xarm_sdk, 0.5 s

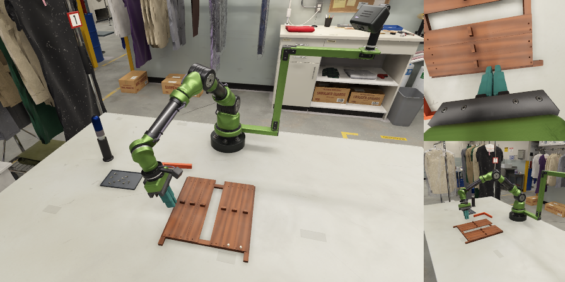R 475 -105 62, -2 30 -95, 100 8 0, 6. Camera 987 174 691, -80 -21 -56, -24 97 -2
arm.set_servo_cartesian([475.2, -105.1, 62.1, 179.8, -17.6, 94.5])
arm.set_gripper_position(54)

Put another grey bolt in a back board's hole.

arm.set_servo_cartesian([518.5, 8.8, 61.2, 179.6, -1.7, 133.9])
arm.set_gripper_position(0)
